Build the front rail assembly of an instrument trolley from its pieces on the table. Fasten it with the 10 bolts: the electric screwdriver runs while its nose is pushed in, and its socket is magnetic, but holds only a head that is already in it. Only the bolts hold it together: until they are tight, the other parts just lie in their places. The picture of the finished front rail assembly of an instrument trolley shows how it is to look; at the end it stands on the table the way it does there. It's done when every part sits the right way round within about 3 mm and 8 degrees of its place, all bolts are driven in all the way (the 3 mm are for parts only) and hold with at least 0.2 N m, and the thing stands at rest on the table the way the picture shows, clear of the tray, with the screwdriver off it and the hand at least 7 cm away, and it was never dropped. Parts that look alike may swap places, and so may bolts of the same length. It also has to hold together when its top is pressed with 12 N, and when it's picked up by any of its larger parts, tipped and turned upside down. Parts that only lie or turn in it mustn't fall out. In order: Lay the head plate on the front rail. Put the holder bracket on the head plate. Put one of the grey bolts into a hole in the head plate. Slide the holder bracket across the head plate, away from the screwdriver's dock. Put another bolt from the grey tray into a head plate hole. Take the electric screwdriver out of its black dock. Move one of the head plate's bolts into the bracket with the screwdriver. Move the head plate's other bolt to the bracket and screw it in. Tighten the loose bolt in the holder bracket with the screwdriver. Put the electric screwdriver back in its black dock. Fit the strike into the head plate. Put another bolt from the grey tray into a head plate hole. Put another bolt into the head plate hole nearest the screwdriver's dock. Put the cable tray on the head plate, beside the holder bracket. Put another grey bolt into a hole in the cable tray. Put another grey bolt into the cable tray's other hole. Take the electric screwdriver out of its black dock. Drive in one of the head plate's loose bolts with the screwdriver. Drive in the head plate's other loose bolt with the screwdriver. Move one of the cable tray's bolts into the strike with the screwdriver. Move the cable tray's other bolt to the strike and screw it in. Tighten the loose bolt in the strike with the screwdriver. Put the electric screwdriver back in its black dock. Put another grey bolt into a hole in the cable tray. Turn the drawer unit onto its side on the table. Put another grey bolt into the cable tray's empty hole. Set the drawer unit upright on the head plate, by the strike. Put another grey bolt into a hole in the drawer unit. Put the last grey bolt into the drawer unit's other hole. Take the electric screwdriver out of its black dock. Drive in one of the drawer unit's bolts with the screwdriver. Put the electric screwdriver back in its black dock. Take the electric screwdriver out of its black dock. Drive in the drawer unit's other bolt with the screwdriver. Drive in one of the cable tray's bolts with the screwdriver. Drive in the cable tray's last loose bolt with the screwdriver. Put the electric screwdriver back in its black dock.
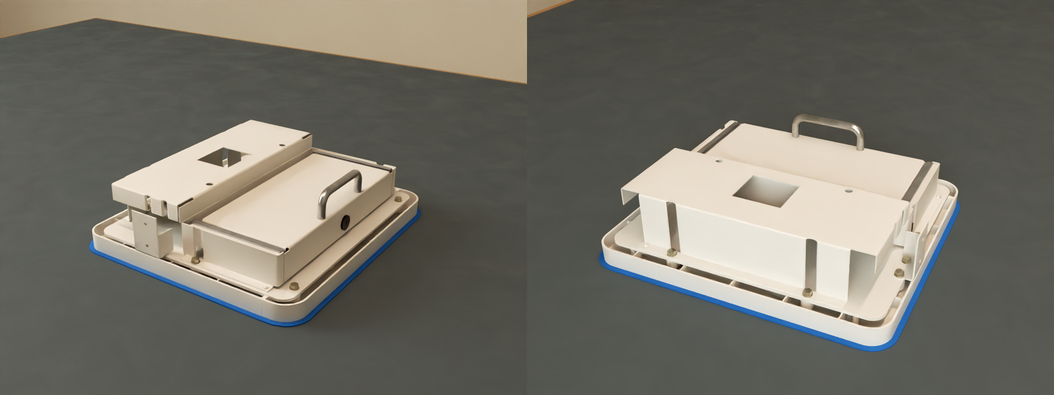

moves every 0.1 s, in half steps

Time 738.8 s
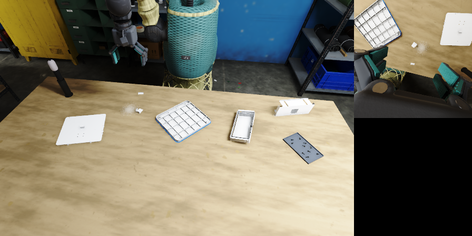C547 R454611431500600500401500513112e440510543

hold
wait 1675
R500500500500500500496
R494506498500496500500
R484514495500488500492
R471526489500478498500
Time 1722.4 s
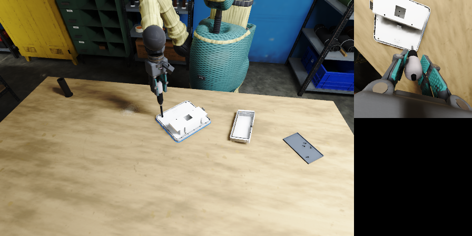C547 R484637419500600500420500439033e468553536

R500500500
hold
R498500502
hold
hold
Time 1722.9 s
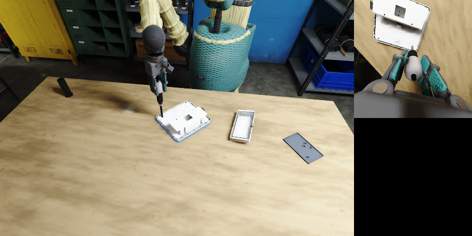C547 R483637419500600499420500439033e467553536

R502500500
hold
hold
hold
hold
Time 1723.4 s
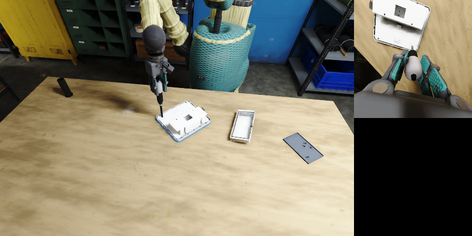C547 R483637419500600499420499439033e468553536

hold
hold
R500496500
R500490500
R500484500
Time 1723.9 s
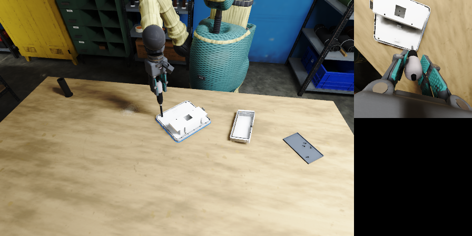C547 R483636419500600500420500439033e468553536

R500484500
R496490500
R494496502
R492498504
R492500506
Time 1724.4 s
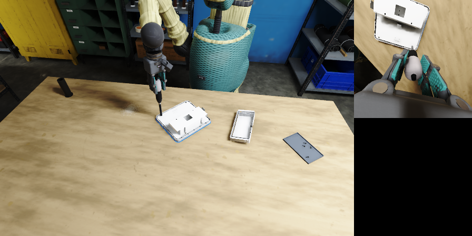C547 R482635419500600500420500439033e467553537

R494500506
R494502506
hold
hold
hold
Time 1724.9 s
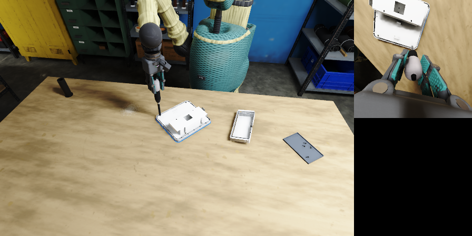C547 R480635420500600500420500439033e466553538

hold
hold
hold
hold
hold
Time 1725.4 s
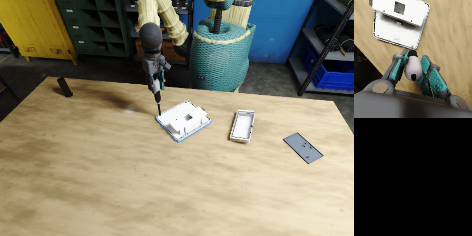C547 R480635420500600500420500439033e466553538

hold
hold
hold
hold
R500498502
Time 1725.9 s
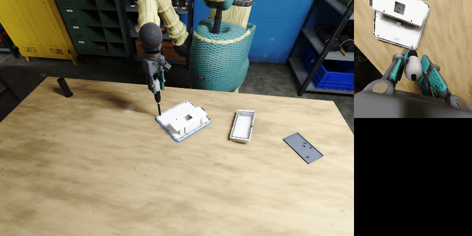C547 R480635420500600500420500439033e466553538

hold
R500500502
R500500502
R500498504
R500498504
